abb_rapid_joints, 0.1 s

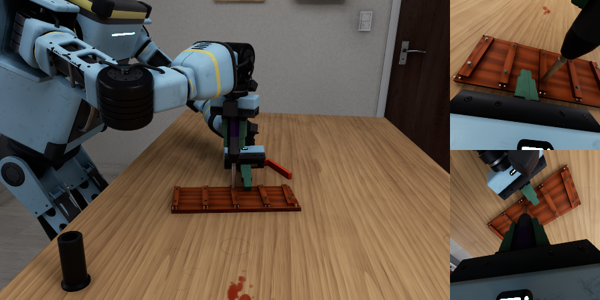R joints 93 37 -69 103 75 -100 -17, 496 -176 142, 1 1 -100, 98 -20 0, 30. L joints 73 5 -71 67 -96 32 -46, 532 -165 23, 17 -85 -50, -98 -19 -1, 0. Torso joints 421. Base. Camera 581 -1079 431, -11 94 -32, 99 12 1
T_ROB_R: MoveAbsJ [93.2,37.0,-68.9,102.9,74.8,-100.5,-17.2], vmax, fine, tool0;
T_ROB_R: g_MoveTo 29.5;
T_ROB_L: MoveAbsJ [72.5,5.0,-70.8,66.6,-96.1,32.3,-45.5], vmax, fine, tool0;
T_ROB_L: g_MoveTo 0.0;
Set_torso [421.3];
Set_base [0.0,0.0,0.0];

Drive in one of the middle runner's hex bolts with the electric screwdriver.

T_ROB_R: MoveAbsJ [92.9,37.1,-69.1,102.6,74.4,-100.0,-17.6], vmax, fine, tool0;
T_ROB_R: g_MoveTo 0.0;
T_ROB_L: MoveAbsJ [72.5,4.4,-71.5,64.7,-96.3,33.1,-45.6], vmax, fine, tool0;
T_ROB_L: g_MoveTo 0.1;
Set_torso [420.5];
